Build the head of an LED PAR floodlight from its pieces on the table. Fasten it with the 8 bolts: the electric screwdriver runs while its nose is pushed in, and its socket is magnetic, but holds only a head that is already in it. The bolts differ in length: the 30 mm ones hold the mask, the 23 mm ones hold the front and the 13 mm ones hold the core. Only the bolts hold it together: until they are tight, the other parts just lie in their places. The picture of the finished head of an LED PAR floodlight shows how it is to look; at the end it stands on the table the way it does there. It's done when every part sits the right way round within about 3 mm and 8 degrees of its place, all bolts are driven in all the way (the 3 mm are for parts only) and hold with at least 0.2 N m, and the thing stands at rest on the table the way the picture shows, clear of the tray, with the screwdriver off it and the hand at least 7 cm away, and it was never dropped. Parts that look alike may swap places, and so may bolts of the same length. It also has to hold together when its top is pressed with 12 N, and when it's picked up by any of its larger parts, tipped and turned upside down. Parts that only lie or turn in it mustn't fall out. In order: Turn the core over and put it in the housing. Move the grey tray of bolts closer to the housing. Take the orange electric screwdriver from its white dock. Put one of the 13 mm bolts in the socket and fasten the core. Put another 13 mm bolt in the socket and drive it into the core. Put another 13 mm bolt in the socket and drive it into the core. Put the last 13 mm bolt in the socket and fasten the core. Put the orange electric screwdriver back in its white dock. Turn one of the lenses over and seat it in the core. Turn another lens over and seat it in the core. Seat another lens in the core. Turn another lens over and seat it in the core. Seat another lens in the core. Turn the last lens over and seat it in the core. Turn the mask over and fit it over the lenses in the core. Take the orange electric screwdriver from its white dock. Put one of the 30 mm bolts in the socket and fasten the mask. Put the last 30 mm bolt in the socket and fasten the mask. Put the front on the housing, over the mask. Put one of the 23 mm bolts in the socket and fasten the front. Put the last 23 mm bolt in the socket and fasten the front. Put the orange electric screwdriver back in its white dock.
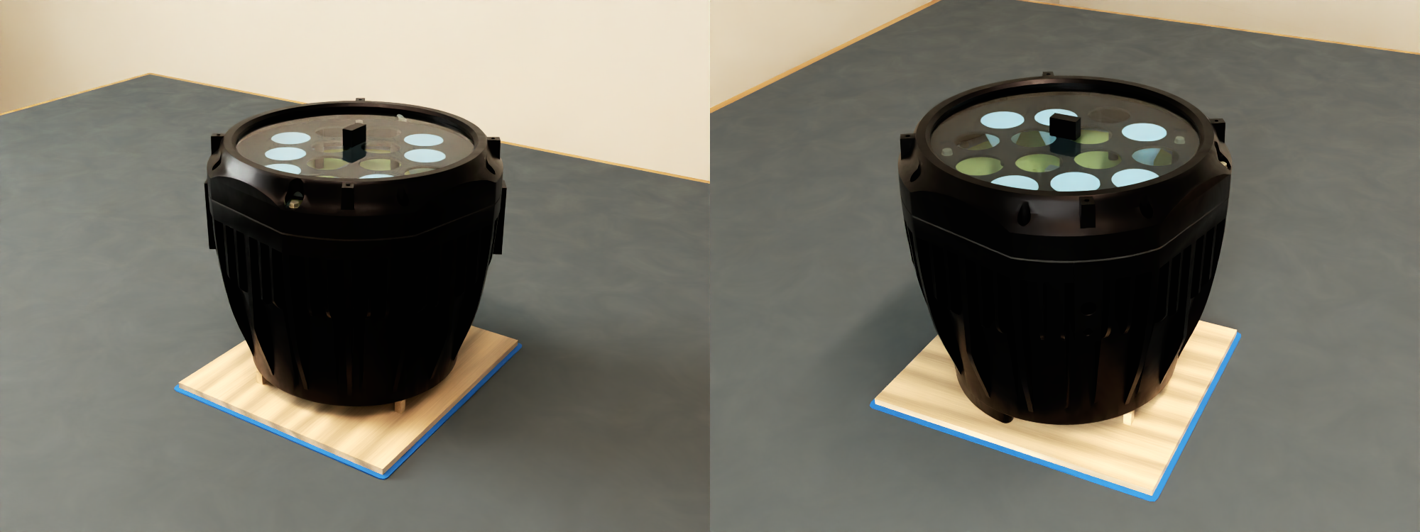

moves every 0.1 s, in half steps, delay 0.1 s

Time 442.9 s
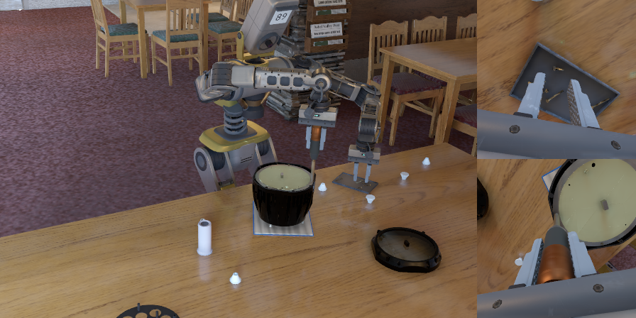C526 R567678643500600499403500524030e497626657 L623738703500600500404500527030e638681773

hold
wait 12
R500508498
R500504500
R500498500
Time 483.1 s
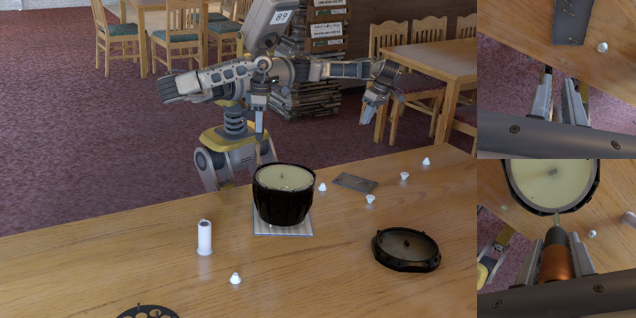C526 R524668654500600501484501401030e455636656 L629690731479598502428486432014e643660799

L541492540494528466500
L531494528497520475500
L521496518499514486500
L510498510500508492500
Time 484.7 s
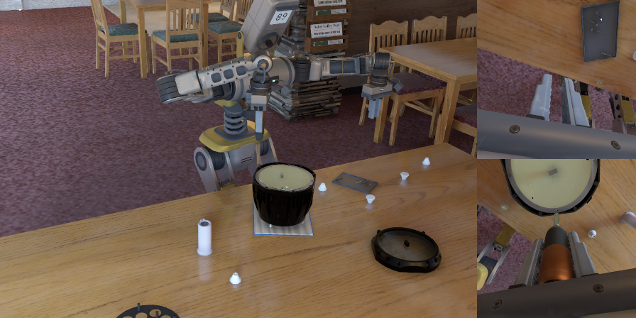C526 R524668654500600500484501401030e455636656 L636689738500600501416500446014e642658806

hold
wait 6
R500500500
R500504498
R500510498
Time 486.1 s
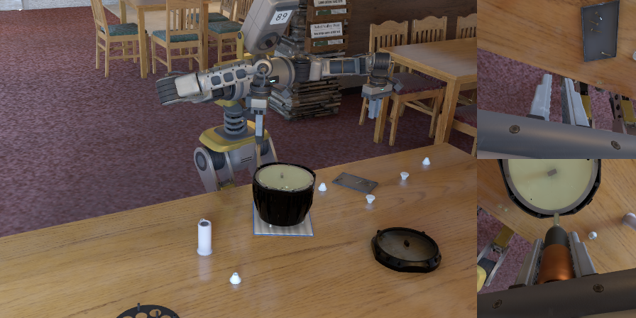C526 R524672654500600501484501401030e455638656 L636689738500600501416500446014e642658806

R500504500
R500500500
hold
hold
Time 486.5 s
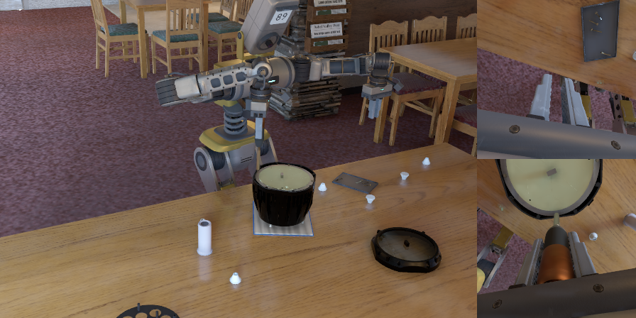C526 R524673653500600500484500401030e455639656 L636689738500600501416500446014e642658806

hold
hold
R500502500
R500506500
R498508502e500512498
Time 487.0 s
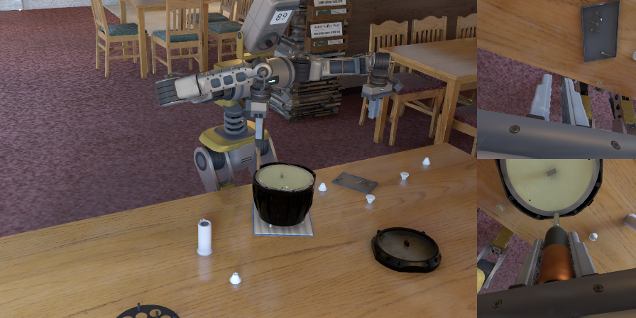C526 R524674653500600500484501401030e454639656 L636689738500600501416500446014e642658806

R498506502 Le499492504
Re500506498
hold
hold
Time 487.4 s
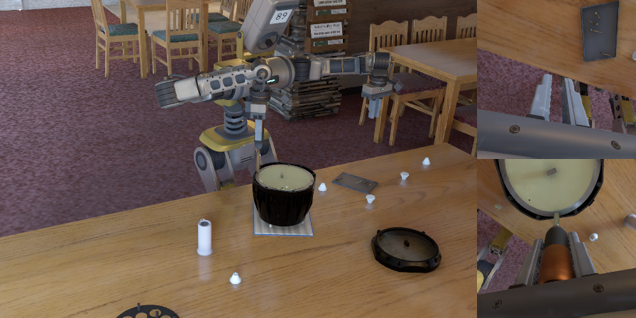C526 R524675654501600500484500401030e454641655 L636689739500600501416500446014e642658806

hold
L500500500
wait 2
R498500500
R498504500
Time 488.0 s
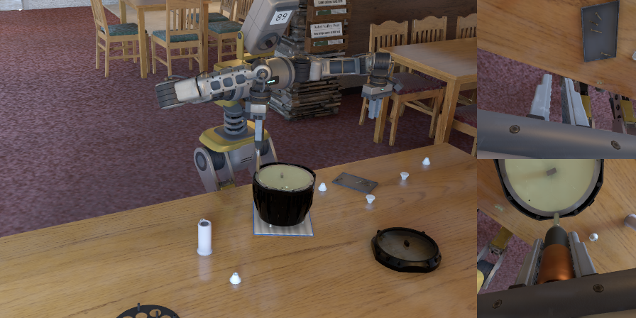C526 R524675653501600500484500401030e454641655 L636689738500600501416500446014e642658806

R500506500
R500504500
hold
R500500500
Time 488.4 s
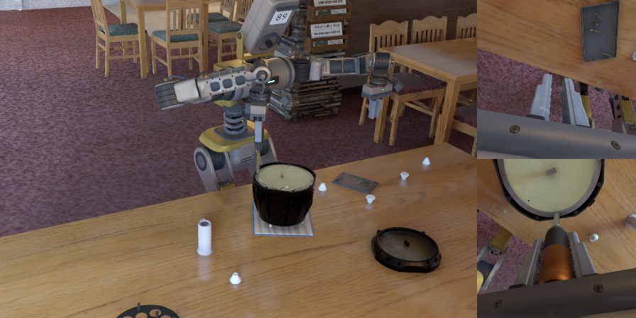C526 R524676653501600501484501401030e454641655 L636689738500600501416500446014e642658806

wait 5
R500504500
R500508500
R500510500
R498510500
R498510500
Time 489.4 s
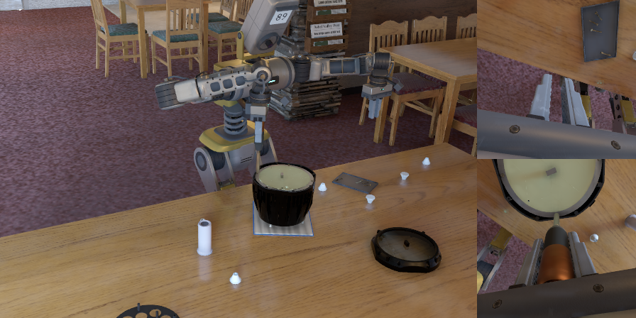C526 R524677653501600500484500401030e454641655 L636689738500600501416500446014e642658806

hold
hold
R500510500
hold
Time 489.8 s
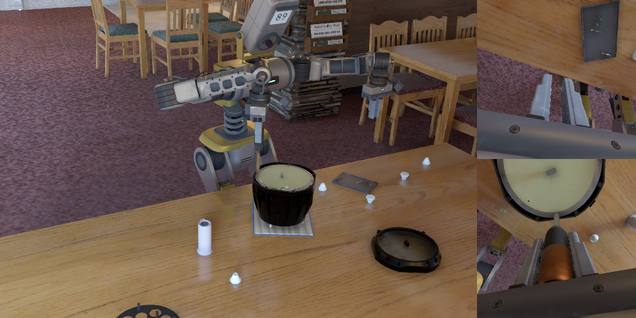C526 R524677653501600500484500401030e454642655 L636689738500600501416500446014e642658806

hold
hold
hold
hold
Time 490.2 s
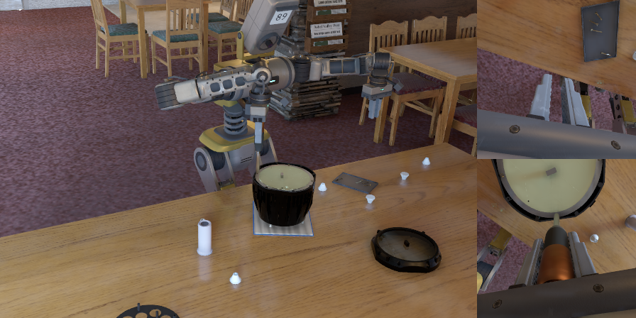C526 R524677654501600500484500401030e454642655 L636689739500600501416500446014e642658806

R500510500
hold
hold
R500510500
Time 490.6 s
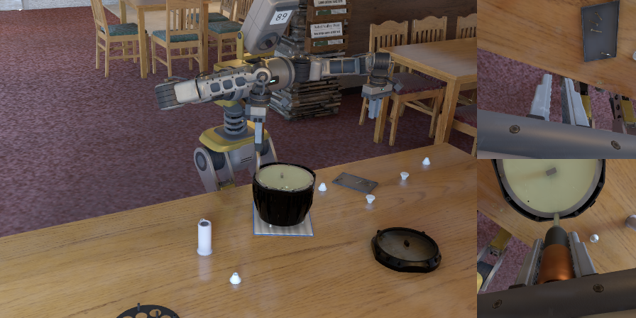C526 R524677654501600500484500401030e454642655 L636689739500600501416500446014e642658806

hold
hold
hold
hold
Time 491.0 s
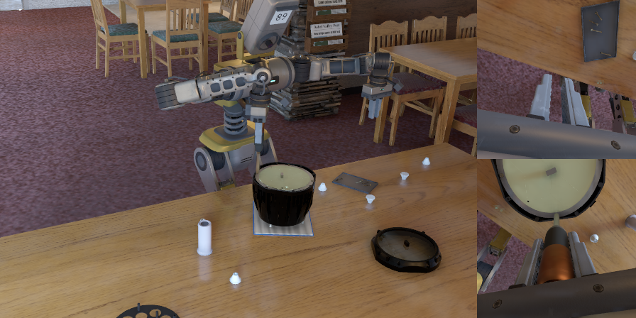C526 R524677654500600500484500401030e454642655 L636689739500600500416500446014e642658806

hold
R498510500
hold
hold
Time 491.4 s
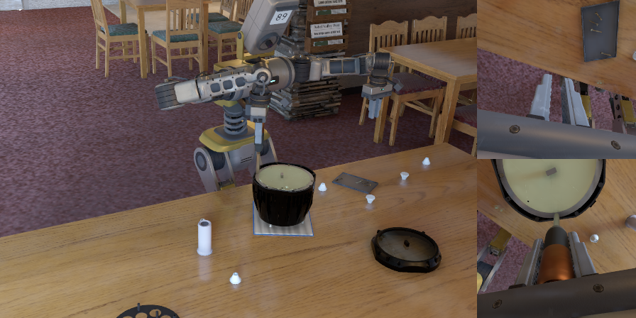C526 R524678654501600500484500401030e454642655 L636689738500600501416500446014e642658806

R500510500
hold
hold
hold
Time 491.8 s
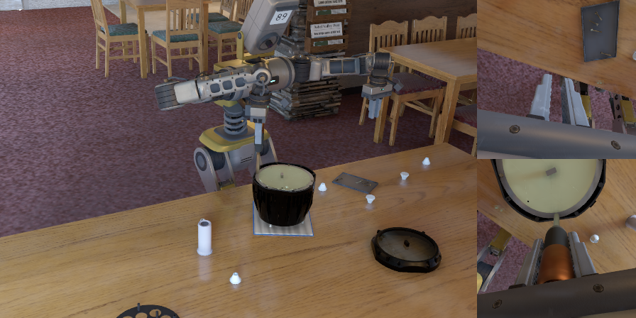C526 R524678654501600500484500401030e454642655 L636689739500600500416500446014e642658806

R500510500
hold
hold
hold
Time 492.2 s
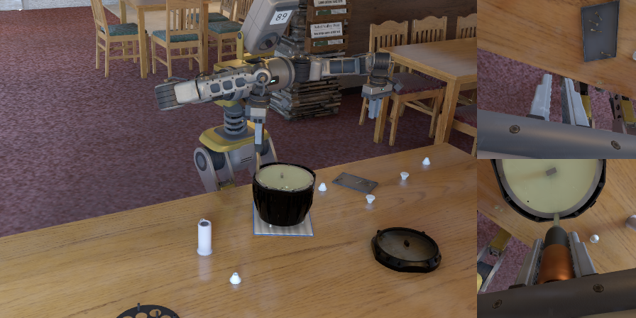C526 R524678654501600500484500401030e454642655 L636689738500600501416500446014e642658806

hold
hold
hold
R500510500
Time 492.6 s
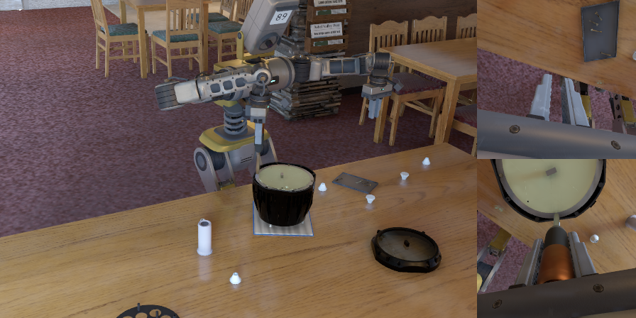C526 R524678654500600500484500401030e454642655 L636689738500600501416500446014e642658806

hold
hold
R500510500
hold
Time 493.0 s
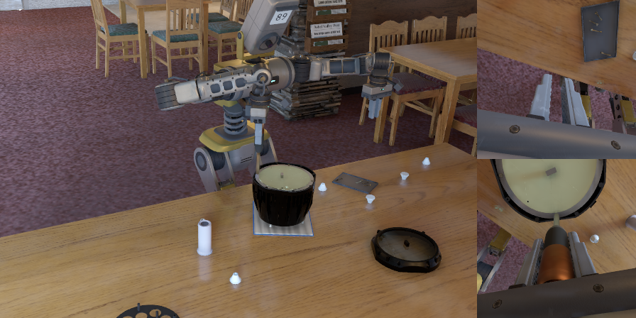C526 R524678654500600500484500401030e454642655 L636689738500600501416500446014e642658806

hold
hold
R500510500
hold
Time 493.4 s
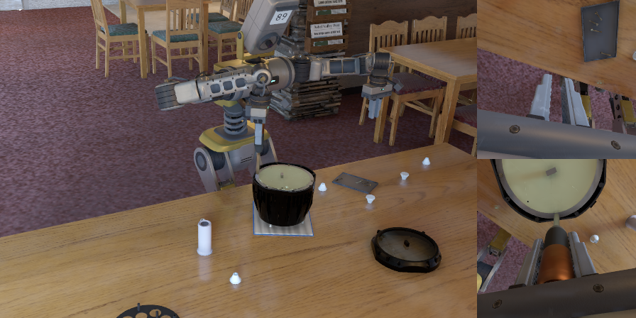C526 R524678654500600500484500401030e454642655 L636689739500600500416500446014e642658806

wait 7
Re511552486
hold
R498506498
R500498500
